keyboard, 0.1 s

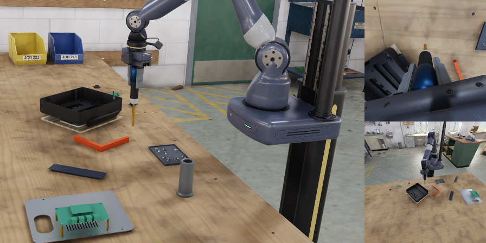R -131 494 1761, 0 100 0, 69 0 -72, 34. Base. Camera 664, 3 33 94, 100 -8 0

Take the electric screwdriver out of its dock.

> r1 e1 x34
